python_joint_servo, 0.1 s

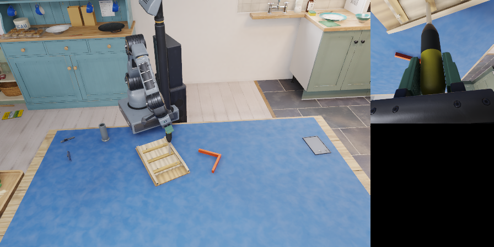R joints -85 21 105 21 55 81, 47 446 209, -28 4 -96, -15 -99 0, 32. Torso joints 475. Base. Camera 454 1475 1085, -35 -71 -61, -89 46 -3
arm.servo_j([-1.479, 0.364, 1.838, 0.369, 0.952, 1.422])
arm.gripper.move(0.032)
torso.move(0.475)
base.move(0.000, 0.000, 0.000)

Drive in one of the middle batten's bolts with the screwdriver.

arm.servo_j([-1.478, 0.373, 1.841, 0.373, 0.943, 1.417])
arm.gripper.move(0.000)
